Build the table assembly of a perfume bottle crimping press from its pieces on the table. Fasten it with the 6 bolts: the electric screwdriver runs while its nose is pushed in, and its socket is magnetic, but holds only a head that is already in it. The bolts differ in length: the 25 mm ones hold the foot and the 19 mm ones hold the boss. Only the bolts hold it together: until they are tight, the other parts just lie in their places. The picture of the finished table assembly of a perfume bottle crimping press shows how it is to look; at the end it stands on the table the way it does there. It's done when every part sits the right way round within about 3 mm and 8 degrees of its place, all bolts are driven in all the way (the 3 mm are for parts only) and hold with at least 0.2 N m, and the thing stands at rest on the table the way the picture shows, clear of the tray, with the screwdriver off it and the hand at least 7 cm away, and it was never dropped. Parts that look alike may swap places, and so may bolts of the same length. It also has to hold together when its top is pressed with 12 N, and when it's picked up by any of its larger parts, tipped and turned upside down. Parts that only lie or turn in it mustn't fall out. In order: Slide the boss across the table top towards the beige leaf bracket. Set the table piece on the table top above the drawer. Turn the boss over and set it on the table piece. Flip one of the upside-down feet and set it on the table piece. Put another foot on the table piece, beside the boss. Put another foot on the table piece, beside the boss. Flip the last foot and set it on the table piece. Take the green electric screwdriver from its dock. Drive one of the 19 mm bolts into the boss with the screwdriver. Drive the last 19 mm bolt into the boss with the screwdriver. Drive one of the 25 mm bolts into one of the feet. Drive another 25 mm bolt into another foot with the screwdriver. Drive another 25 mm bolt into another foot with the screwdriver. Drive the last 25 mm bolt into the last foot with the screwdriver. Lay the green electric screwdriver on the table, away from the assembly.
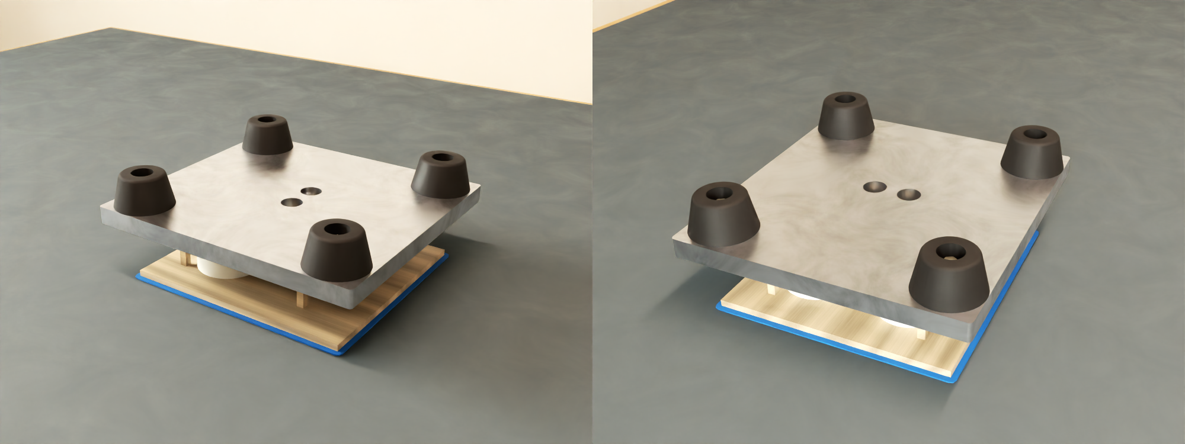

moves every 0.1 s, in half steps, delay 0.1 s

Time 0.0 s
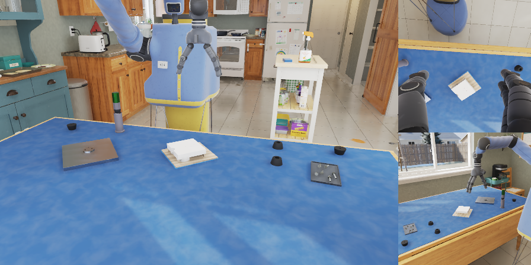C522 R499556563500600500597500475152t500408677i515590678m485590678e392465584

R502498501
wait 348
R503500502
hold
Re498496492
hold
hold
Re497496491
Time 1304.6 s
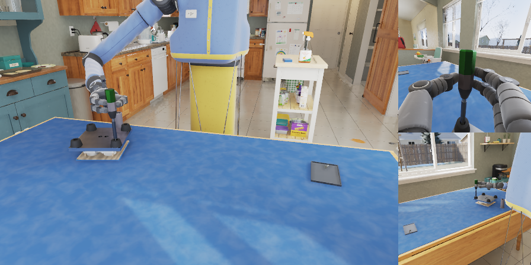C522 R419576501548500412412500452026t500478675i515526679m485526678e340561679

R499502497
R501504498
R500506500
R502504501
R502502501
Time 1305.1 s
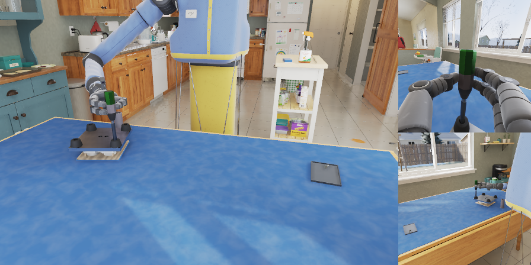C522 R418578500548500412412500452026t500478674i515526679m485526678e341562679

R503498502
hold
hold
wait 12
R502494501
R504488501
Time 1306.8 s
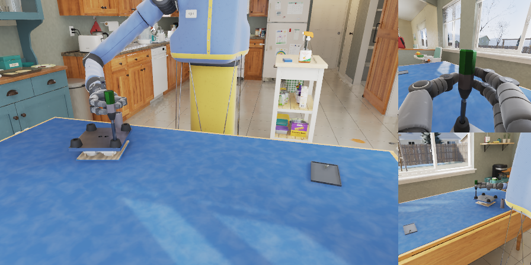C522 R418577500548500412412500452025t500478674i515526679m485526678e341562679

R504488501
hold
hold
hold
hold
R502496501
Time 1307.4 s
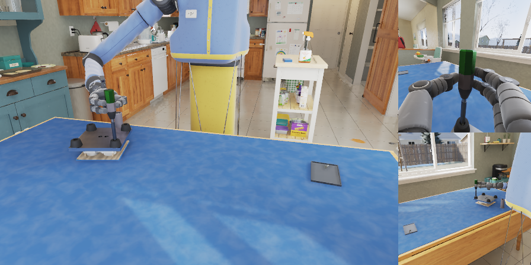C522 R418576500548501412412500452025t500478674i515526679m485526678e341562679

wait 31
Ri500474490
hold
hold
hold
hold
hold
hold
hold
hold
hold
hold
hold
hold
hold
hold
hold
hold
Rm500478493
R501496503
R497496505
R497496505m500477492
R498496503
hold
hold
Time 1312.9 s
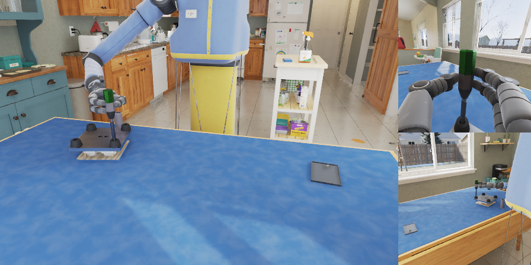C522 R417576500548500412412500452025t500478674i515526679m485526679e340561680

hold
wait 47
R502496504
R504496508
hold
hold
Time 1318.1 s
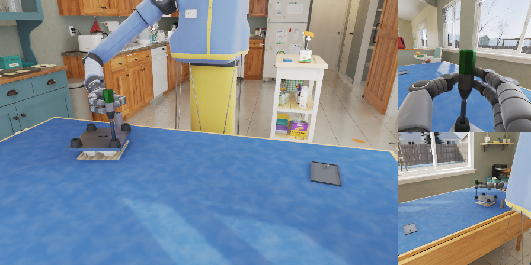C522 R417576501548500412412500452025t500478674i515526679m485526679e340561680

hold
hold
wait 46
R503496499
R502498497
R502502497
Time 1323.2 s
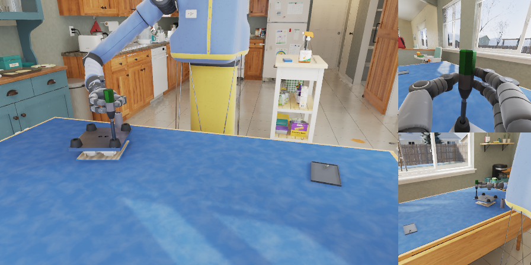C522 R417576501548500412412500452025t500478674i515526679m485526679e340561680

R501504498
R502502501t500529486
R503502502
R502496501
R502496501
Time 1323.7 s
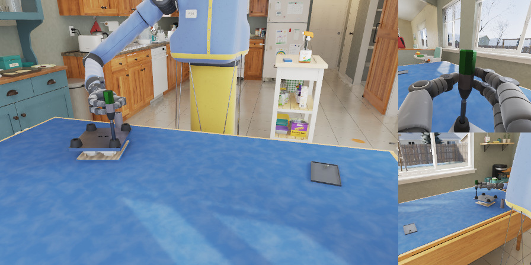C522 R417577501548500412412500452025t500478674i515526679m485526679e341562680

hold
hold
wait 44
R503492502
R503482502
R504474501m500476491
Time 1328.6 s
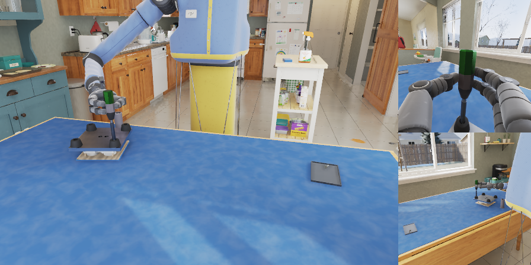C522 R417577501548501412412500452025t500478674i515526679m485526679e340562680

R504470501
R503472502
R502472501
R502472501
R502472501
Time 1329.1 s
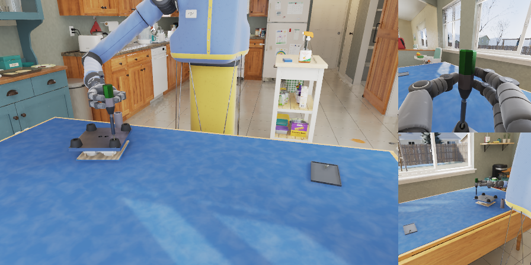C522 R417570501548501412412500452025t500478674i515526679m485526679e339560680

R502476501
hold
R504492501
hold
R503496502
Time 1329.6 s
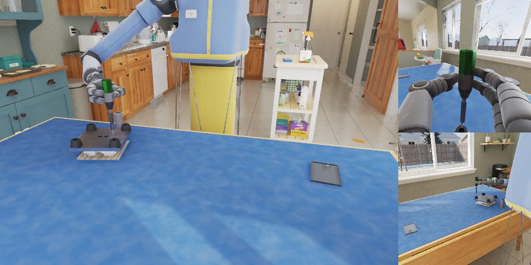C522 R417567500548501412412500452025t500478674i515526679m485526679e338559679

hold
hold
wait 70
R509500508
R516504516499500502500
R519506518
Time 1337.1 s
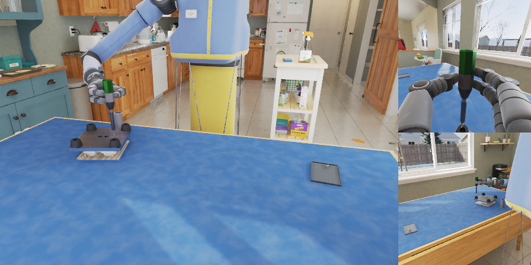C522 R418568502548501412412500452025t500478674i515526679m485526679e338559681

R519504515
R513502509
R507500505
hold
hold
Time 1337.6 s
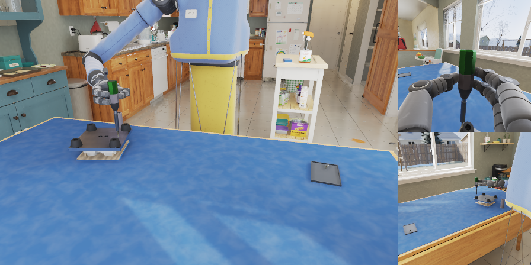C522 R421569504548500412412499452025t500478674i515526679m485526679e339560682

hold
hold
hold
hold
hold
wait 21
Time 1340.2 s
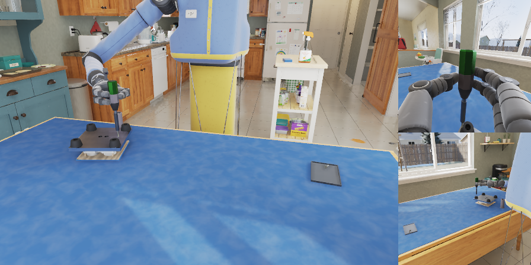C522 R421569504548500412412499452025t500478674i515526679m485526679e339560682

hold
hold
hold
hold
hold
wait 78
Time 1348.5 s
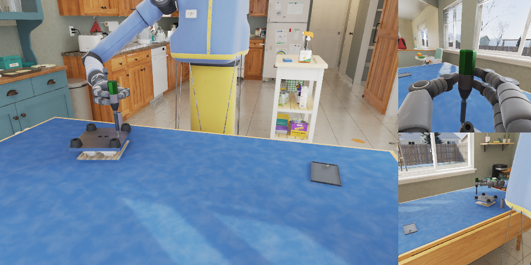C522 R421569504548500412412499452025t500478674i515526679m485526679e339560682

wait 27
R501496498
R498498496e496492495
R496498495
R495498494
R495496494t500528486
